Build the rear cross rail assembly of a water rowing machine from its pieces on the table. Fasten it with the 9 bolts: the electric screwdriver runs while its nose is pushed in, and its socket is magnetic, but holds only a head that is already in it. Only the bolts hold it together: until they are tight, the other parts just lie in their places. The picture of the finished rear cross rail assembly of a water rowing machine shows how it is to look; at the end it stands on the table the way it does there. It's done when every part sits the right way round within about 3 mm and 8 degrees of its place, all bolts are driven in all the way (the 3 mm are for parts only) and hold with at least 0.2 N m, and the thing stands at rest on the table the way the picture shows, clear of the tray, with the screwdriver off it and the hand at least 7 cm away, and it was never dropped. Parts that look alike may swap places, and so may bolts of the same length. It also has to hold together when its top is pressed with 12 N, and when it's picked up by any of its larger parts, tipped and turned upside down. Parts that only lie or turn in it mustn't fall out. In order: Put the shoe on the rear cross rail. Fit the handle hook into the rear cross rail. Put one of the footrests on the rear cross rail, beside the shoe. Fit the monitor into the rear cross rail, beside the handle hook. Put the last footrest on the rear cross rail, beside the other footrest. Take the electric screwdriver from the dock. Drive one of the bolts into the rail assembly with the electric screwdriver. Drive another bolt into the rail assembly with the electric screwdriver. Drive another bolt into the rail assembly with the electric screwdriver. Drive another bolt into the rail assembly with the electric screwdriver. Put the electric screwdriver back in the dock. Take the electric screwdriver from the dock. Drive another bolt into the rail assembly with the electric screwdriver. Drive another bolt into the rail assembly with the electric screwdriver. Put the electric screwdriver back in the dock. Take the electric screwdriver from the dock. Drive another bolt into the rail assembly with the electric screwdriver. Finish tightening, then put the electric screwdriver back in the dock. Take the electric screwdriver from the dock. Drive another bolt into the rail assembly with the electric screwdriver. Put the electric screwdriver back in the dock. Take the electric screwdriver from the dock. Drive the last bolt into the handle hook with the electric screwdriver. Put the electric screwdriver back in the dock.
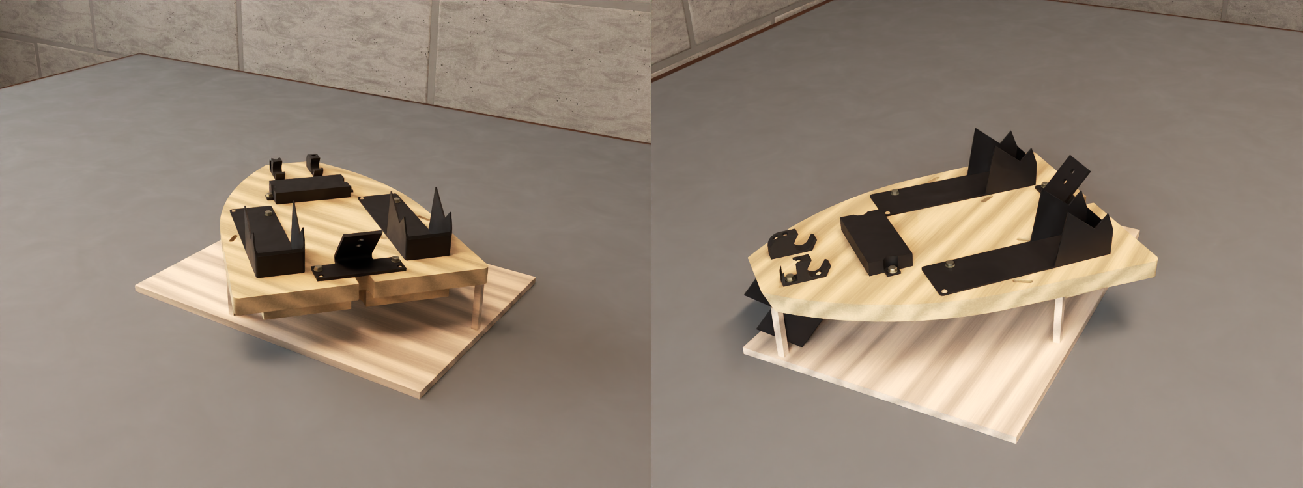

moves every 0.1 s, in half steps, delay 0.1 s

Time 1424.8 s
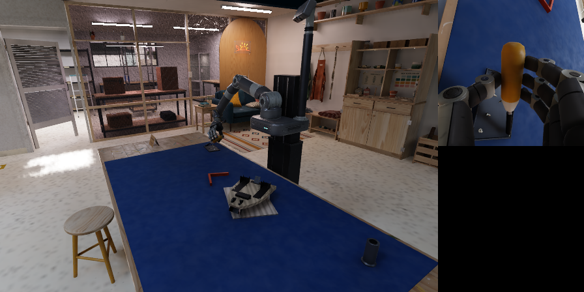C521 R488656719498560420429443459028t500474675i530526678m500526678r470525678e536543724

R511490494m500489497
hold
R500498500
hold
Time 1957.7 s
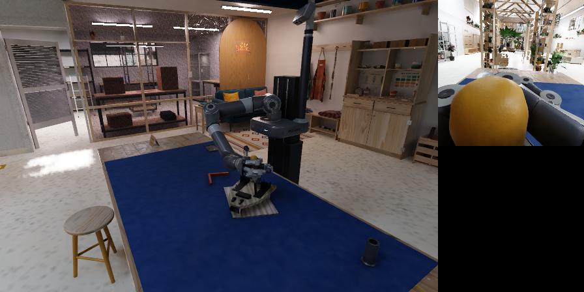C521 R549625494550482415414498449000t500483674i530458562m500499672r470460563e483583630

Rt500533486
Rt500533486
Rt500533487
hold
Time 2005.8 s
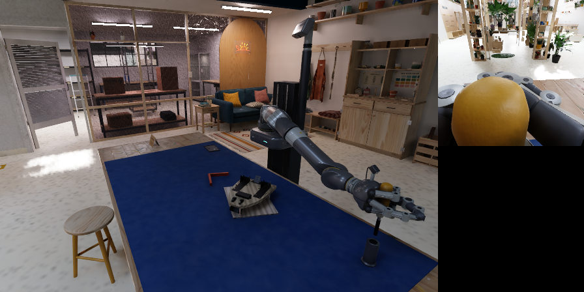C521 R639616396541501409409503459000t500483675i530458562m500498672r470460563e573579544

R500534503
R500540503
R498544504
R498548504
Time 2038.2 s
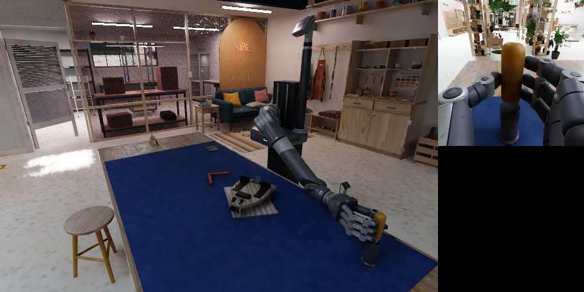C521 R631641419541500409409501459029t500474674i530526678m500526678r470526678e557578546

R501476504493500501500
R498482501494500499500
R501488502
hold
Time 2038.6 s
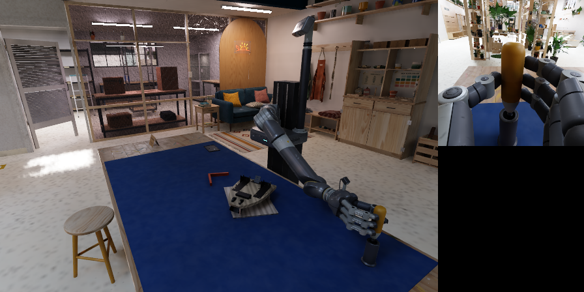C521 R631636420541497409409499459029t500474674i530526678m500526678r470526678e557577546

hold
hold
hold
R498496501
hold
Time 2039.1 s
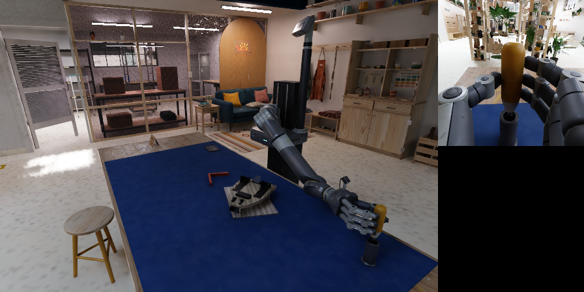C521 R631636420541497409409499459029t500474674i530526678m500526678r470526678e557577546

hold
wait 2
R500490500
R500474500
R501458502e497464500
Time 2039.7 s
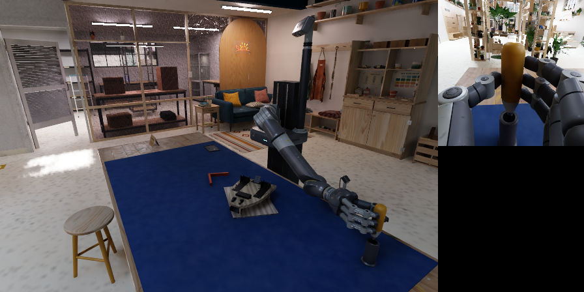C521 R631633420541496409409499459029t500474674i530526678m500526678r470526678e556575546

R500448503e499450498
R498440501e500442497
R498442501e499440496
R500444500e499442496
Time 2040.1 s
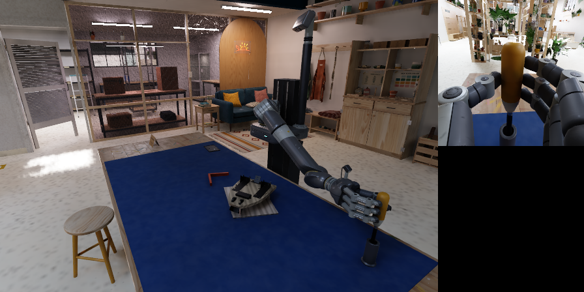C521 R631621420541496409409499459029t500474674i530526678m500526678r470526678e556563547

R500448500e498448494
R501458502e498458494
R501472502e498472494
hold
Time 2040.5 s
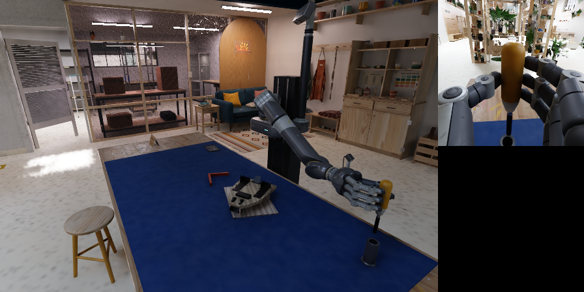C521 R631612420541497409409499459029t500474674i530526678m500526678r470526678e556555547

hold
hold
hold
R498496501
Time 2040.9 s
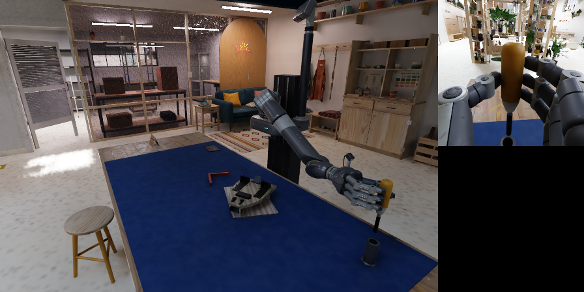C521 R632612420541497409409499459029t500474674i530526678m500526678r470526678e556554547

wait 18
Rr500486495
hold
hold
Rr500487496
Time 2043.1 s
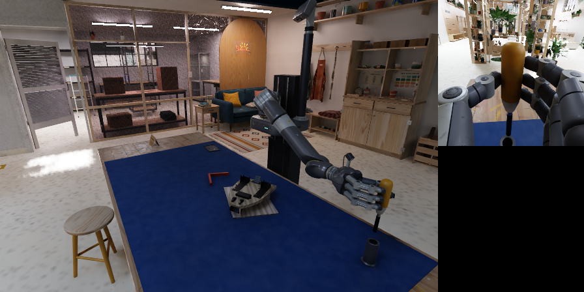C521 R631612420541497409409499459029t500474674i530526678m500526678r470526677e556554547

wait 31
R495494504
R491492508
R477490516
R460494527500498500500
R441496538
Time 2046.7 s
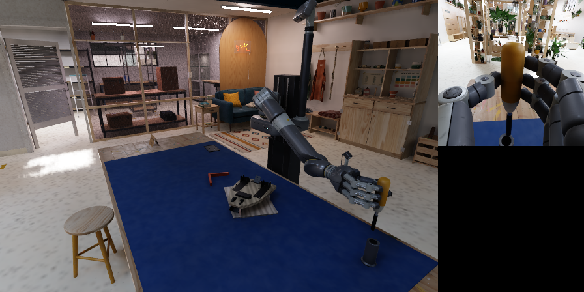C521 R628611423541497409409499459029t500474674i530526678m500526678r470526677e552550549

R428502551499498498500
R423504558499496498500e430482532
R422504559
R423502561500496500500
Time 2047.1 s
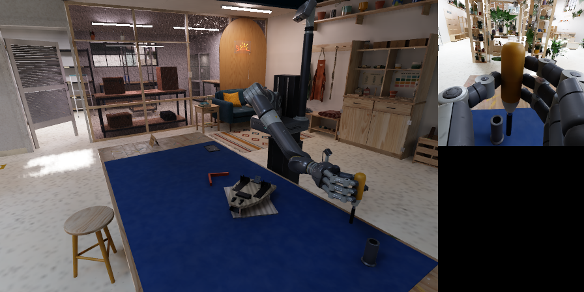C521 R612612434543496410410500457029t500474674i530526678m500526678r470526677e538545555

R426502564
R425504567e436486542
R427506565499496498500
R428506567
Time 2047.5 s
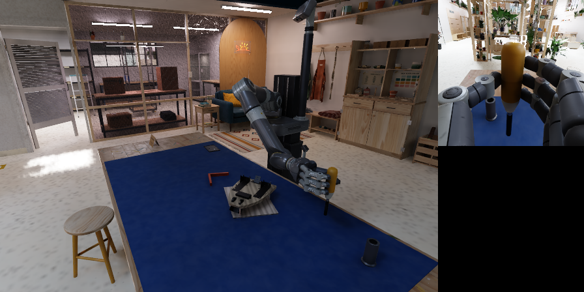C521 R595613448544497410410500456029t500474674i530526678m500526678r470526677e524540565

R432504569498496501500
R432504569498496501500
R431506567499496498500
R432506569
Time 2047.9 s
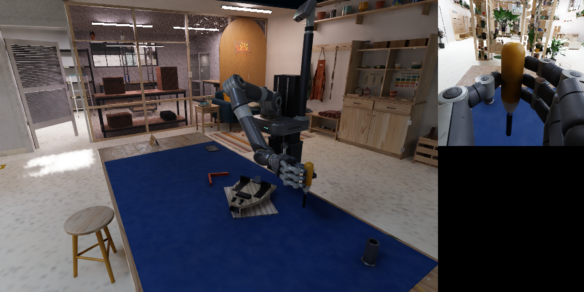C521 R582614462546497411411499454029t500474674i530526678m500526678r470526677e516537573

R434504570500496500500
R435502572
R434504570499496498500e457496558
R436504571
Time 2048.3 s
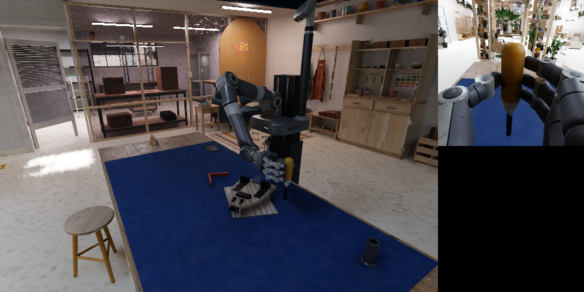C521 R567615477547497412412499453029t500474674i530526678m500526678r470526677e507533584

R439508574500496500500
R440508575
R442508577497496500500
R445510574497496500500
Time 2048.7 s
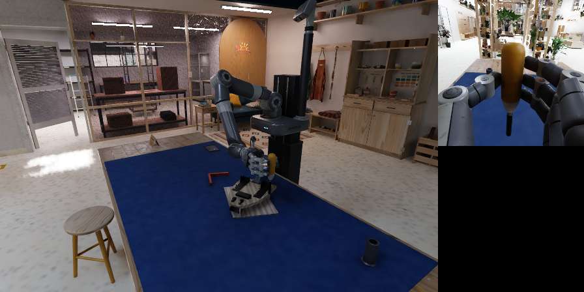C521 R551617496549497413413499451029t500474674i530526678m500526678r470526677e498532601

R452512568
R465516552
R478520533500496500500
R490522516
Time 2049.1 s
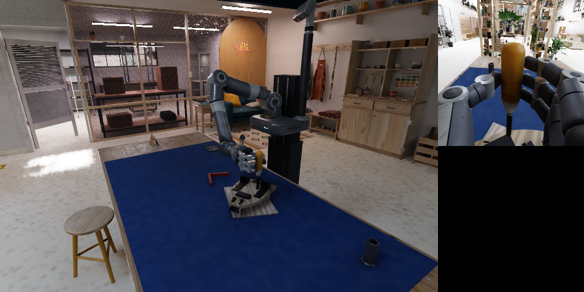C521 R543620508550496413413499450029t500474674i530526678m500526678r470526677e494532608

R498518504
R501512502
R498506501
Ri500487497
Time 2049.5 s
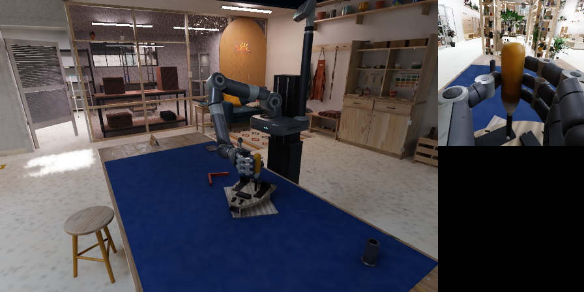C521 R541624510551496414414499449029t500474674i530526678m500526678r470526677e493536609

hold
hold
Ri500487496
hold
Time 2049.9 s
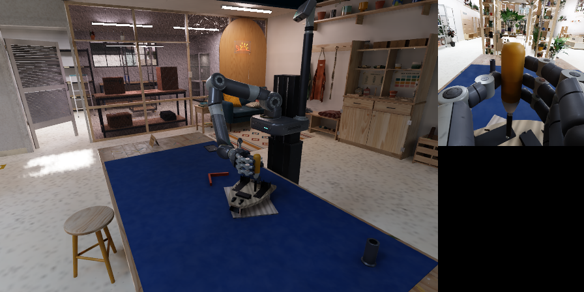C521 R541624510551497414414499449029t500474674i530526678m500526678r470526677e493536609

hold
hold
hold
hold
hold
Rm500487497
hold
hold
Rm500487496
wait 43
Ri500486496
hold
hold
hold
hold
hold
hold
hold
hold
hold
hold
hold
hold
hold
hold
hold
hold
hold
hold
hold
hold
hold
hold
hold
Rr500488497
hold
hold
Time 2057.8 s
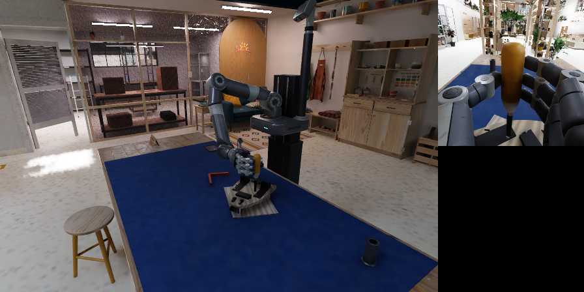C521 R541624510551497414414499449028t500475674i530526678m500526678r470526678e493536609

Rr500487496
hold
Ri500486495
hold
hold
hold
hold
hold
hold
hold
Rm500486496
hold
hold
hold
hold
hold
hold
hold
hold
hold
hold
Rt500523491
hold
hold
Ri500487496
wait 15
Rm500486495
hold
R501502502499502498500
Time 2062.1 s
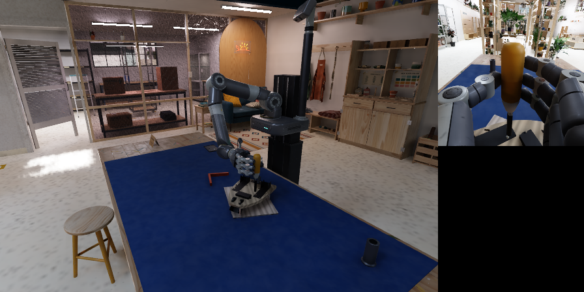C521 R541624510551497414414499449028t500474674i530526678m500526678r470526678e493536609

R501506502496502495500
R501508502
R500506500
R502504499
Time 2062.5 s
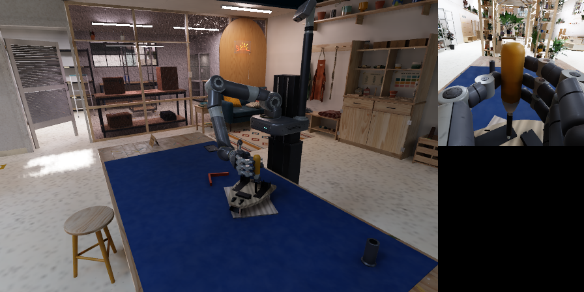C521 R541626510551494414414500449028t500474674i530526678m500526678r470526678e491540609

R502502499
hold
R500500497
hold
